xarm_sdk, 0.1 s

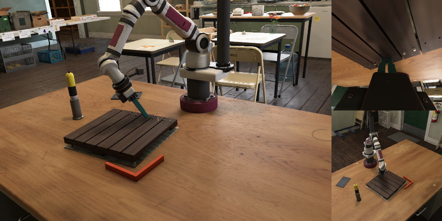R 299 -56 62, -42 23 -88, -50 -86 1, 6. Camera 1049 673 506, -71 -59 -38, -62 78 -7
arm.set_servo_cartesian([298.6, -55.9, 61.9, 179.5, 28.6, -30.4])
arm.set_gripper_position(65)

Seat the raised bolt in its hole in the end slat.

arm.set_servo_cartesian([297.3, -55.4, 62.7, 179.8, 21.5, -30.2])
arm.set_gripper_position(0)
